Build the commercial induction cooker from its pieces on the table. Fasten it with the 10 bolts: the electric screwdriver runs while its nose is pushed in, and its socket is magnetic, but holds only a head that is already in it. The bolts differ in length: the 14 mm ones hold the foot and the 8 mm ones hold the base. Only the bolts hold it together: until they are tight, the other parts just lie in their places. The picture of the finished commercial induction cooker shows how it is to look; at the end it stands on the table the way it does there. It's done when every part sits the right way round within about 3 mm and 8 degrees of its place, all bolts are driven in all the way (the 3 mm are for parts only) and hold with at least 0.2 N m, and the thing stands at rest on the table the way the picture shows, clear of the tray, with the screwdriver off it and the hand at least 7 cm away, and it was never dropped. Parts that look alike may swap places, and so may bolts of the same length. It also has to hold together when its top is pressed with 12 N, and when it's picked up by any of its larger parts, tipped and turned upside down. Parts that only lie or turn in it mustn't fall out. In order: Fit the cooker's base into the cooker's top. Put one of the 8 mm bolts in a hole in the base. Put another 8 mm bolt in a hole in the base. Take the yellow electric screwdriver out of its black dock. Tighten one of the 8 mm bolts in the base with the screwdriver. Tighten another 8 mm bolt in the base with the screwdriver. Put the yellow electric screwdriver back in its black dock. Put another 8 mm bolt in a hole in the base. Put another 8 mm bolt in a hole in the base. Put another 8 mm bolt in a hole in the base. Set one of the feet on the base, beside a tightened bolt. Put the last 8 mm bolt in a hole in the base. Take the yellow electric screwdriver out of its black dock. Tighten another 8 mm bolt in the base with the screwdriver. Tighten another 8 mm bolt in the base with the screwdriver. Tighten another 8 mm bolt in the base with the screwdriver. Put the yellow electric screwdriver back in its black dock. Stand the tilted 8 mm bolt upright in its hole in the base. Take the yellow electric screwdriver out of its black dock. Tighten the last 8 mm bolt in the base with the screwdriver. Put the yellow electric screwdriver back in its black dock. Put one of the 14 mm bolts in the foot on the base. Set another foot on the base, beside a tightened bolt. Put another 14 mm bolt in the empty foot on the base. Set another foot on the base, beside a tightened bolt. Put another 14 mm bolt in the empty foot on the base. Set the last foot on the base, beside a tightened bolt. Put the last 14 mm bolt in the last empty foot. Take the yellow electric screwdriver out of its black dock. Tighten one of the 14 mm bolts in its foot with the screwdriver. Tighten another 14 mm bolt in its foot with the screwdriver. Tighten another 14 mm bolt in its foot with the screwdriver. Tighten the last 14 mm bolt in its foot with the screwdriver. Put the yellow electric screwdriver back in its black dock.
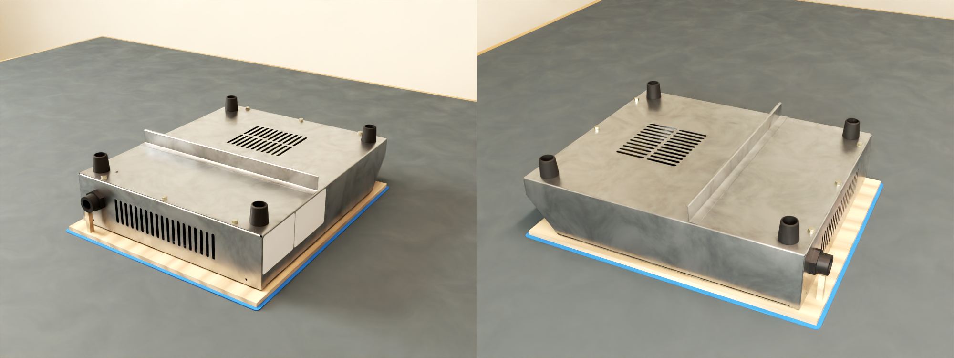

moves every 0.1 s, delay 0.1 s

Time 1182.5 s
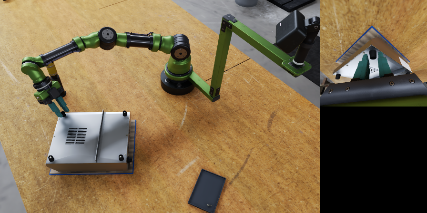C549 R403725439537589474555502583025e448674496

R500492500
R501490499
R503489497
R506490495
R512492490501499501500e501493506
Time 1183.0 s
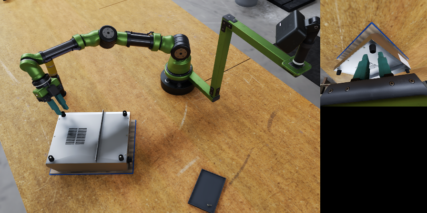C549 R404720438537589474555502583025e449672496

R518494485502499502500
R525495479502499502500
R531496474502499502507
R535497471503499503500
R539497470503498503514e504490496
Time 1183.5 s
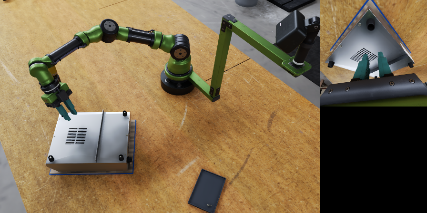C549 R417718428533592478553501585025e450666498

R541497469503498504500
R542498468503498504506
R542498468503498503500e505494483
R540499469503498503507
R539500470502498503500
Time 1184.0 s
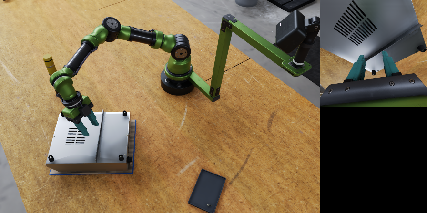C549 R440717411528595485550499586051e453661493

R539500470502498503506
R541502471502499503500e508498476
R543503473502499503500
R545502474502498503500
R544501475502498503500
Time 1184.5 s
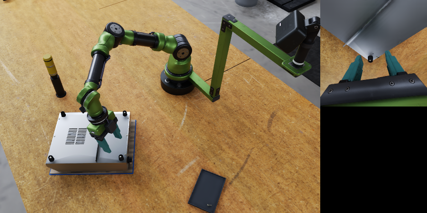C549 R465717394521597490547498588058e459658477

R544502475502499503500e514500472
R543504475501499504505
R544506475501499504500
R545507476502499503500
R545508476502499503497e522506468
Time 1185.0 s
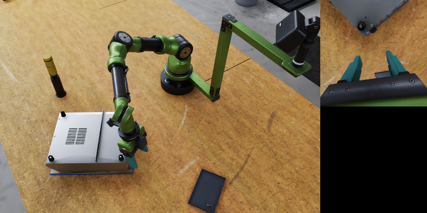C549 R489720381515599494546498589063e469658461

R544509477501498503500
R544508478501498503500
R545508479501499503500
R546510479501499504500
R545512480501499504500e534512472
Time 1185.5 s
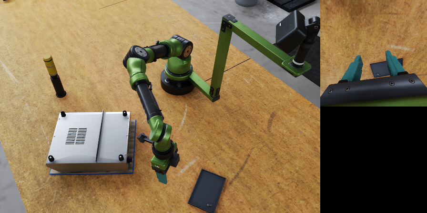C549 R511724370510600497543498590060e481660448

R546512481501499503500
R546513481501499503500
R544513483500499503500
R540512485500500503500
R535511487500500503500
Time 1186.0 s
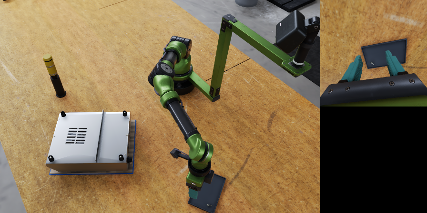C549 R536731360503600499542499591060e503668434

R528509490500499502500
R518506494
R510504496500500501500
R505501498
hold
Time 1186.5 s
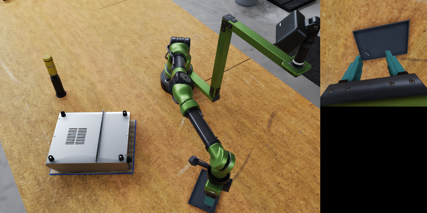C549 R547735357500600500542500591060e520674430

hold
hold
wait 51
R500504500
R500511501
R500516501
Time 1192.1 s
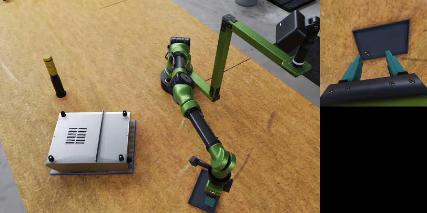C549 R547736357500600500542500591060e520674430

R500518500
R500517500
R500512500
R500507501
R501504502e494503500
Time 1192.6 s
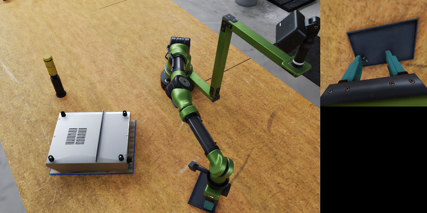C549 R547744357500600500542500591060e519678429

R501502504
R501501507
R502499509
R502499510
R502500510
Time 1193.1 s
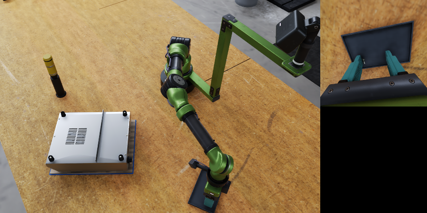C549 R548745361500600500542500591060e513676430

R502501510
R502500509
R501499507
R501497504500500499493
R501492500
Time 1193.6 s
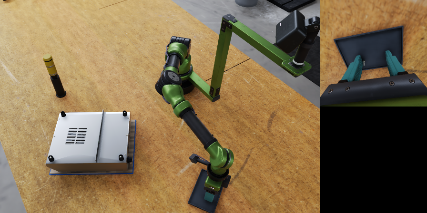C549 R549744365500600500542500591060e509674431

R500487495500500500461
R498483489
R498482486500500500473
R499483487
R500488490
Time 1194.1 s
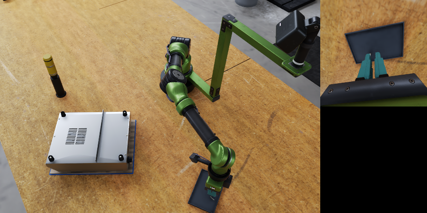C549 R548736360501600500542500591012e515672430

hold
R500499499
hold
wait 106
R500500499500502500500
R500500499500504499500
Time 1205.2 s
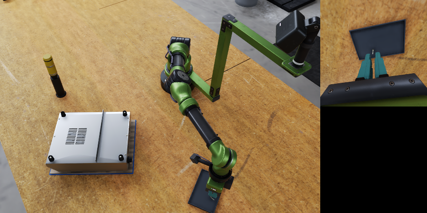C549 R548734358500600500542500591012e517673430

R501500499499507498500
R501500499498510497500
R501499499498512497500
R500499499498512496500
R501500499498509497500
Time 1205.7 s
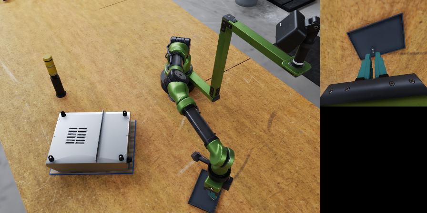C549 R549734358504600497555500584012e515672431

R500500499499506498500
R500500499499503499500
hold
hold
hold
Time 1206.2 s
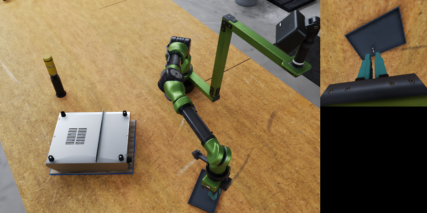C549 R549734357507600494563500578012e512671431

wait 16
R498503502e495504500
R496508505
R493514507
R491517507
R492517506
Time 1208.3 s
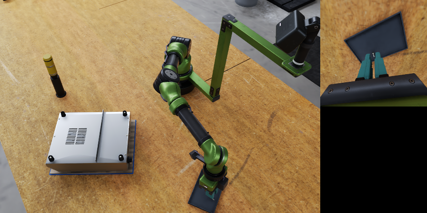C549 R546738360507600494563500578012e508672432

R495514504
R498510502
R499506501
R500503500
R500502500
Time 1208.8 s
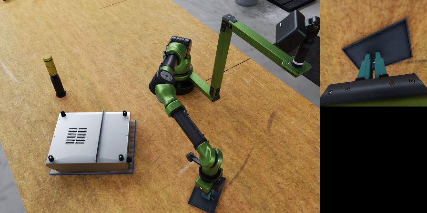C549 R545744361507600494563500578012e504674432

hold
hold
hold
R500501500
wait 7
R500501500500501500488
hold
R500501500500500500500
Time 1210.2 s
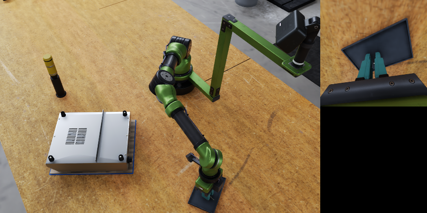C549 R545745361507600494563500577012e504675432

hold
hold
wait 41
R500500500
R500499500
R500496500
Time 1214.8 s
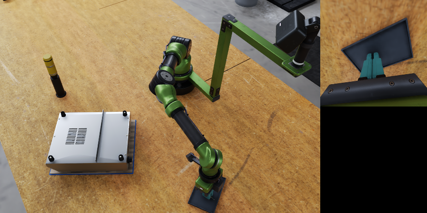C549 R545745361507600494563500577005e504675432

R500492499
R499489500
R497489501500500501500
R492489502501500502500
R485489506501499504500
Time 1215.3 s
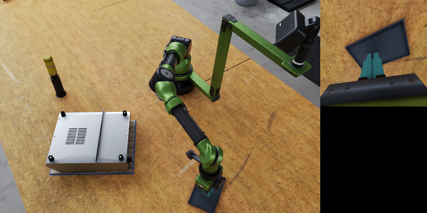C549 R543739361505600495563501577005e504671433

R478489509501499506500
R470488512502499509500e488486508
R462487515503498511500
R457485518503498512500
R454484520504498513500
